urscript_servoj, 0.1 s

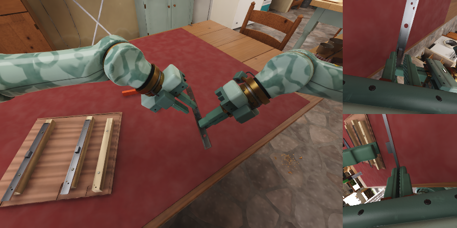R joints 89 65 -74 127 -89 66 35, 441 -131 881, -1 71 -71, 0 -71 -71, 3. L joints 107 22 -91 105 -96 53 65, 490 -94 899, 0 -70 -71, 1 -71 70, 15. Torso joints 175. Base. Head -8 50. Camera 220 -10 1201, 64 -9 -77, -13 -99 0
servoj([1.5534, 1.1370, -1.2965, 2.2114, -1.5467, 1.1432, 0.6160]) # right
rq_move(247) # right
servoj([1.8656, 0.3905, -1.5812, 1.8290, -1.6812, 0.9239, 1.1430]) # left
rq_move(220) # left
set_torso([0.175])
set_base([0.000, 0.000, 0.0000])
set_head([-0.1334, 0.8744])

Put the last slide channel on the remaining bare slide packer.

rq_move(255) # right
servoj([1.8596, 0.3554, -1.5955, 1.8096, -1.7032, 0.9183, 1.1664]) # left
set_head([-0.1310, 0.8742])
